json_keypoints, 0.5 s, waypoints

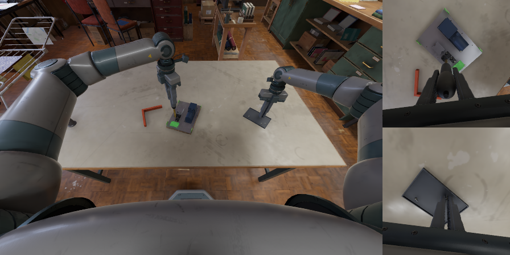R 627 -451 17, -20 3 -98, -13 -99 0, 7. L 620 94 167, 0 0 -100, -82 -57 0, 34. Base. Head -1 56. Camera 126 -2 647, 55 0 -84, -1 -100 0
{"right": {"points": [651.1, -454.7, 134.7, 628.5, -438.1, 17.2, 624.9, -464.4, 17.2]}, "left": {"points": [620.2, 93.5, 286.7, 597.9, 78.6, 166.6, 642.5, 109.5, 166.7]}, "base": [0.0, 0.0, 0.000], "head": [-0.009, 0.986]}

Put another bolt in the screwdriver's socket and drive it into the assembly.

{"right": {"points": [645.1, -448.9, 142.1, 622.3, -431.8, 24.8, 618.6, -459.0, 24.7]}, "left": {"points": [620.0, 93.5, 282.6, 602.0, 81.4, 162.5, 638.5, 106.6, 162.7]}, "base": [0.1, 0.1, 0.000], "head": [-0.011, 0.986]}
